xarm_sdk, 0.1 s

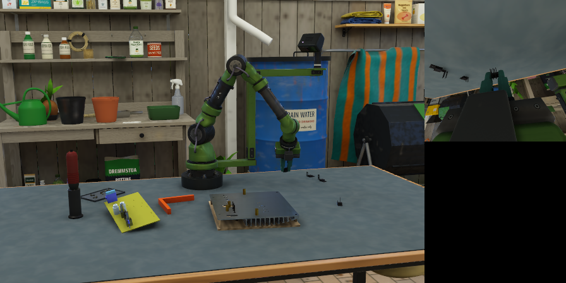R 34 347 62, -50 11 -86, -20 -98 0, 16. Camera 1863 -316 510, -97 19 -17, 19 98 -1
arm.set_servo_cartesian([34.4, 346.6, 61.5, -179.7, 30.5, -11.7])
arm.set_gripper_position(146)

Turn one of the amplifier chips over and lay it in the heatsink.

arm.set_servo_cartesian([57.5, 344.0, 63.0, -179.7, 25.9, -3.7])
arm.set_gripper_position(129)
